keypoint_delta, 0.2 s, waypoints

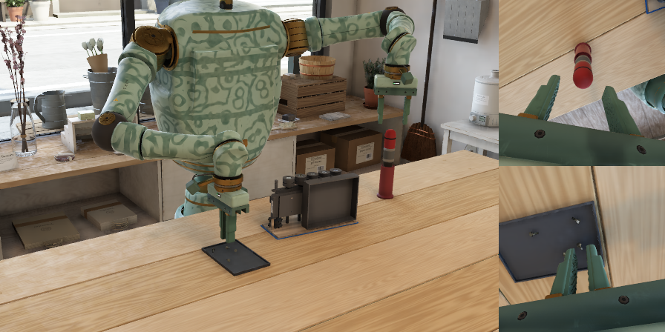R -43 644 1371, 0 100 0, -55 0 84, 14. L 402 450 1721, 1 100 1, -99 1 11, 56. Base. Camera 680, 0 32 95, 100 -1 0

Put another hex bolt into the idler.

R499502498503499503497499498
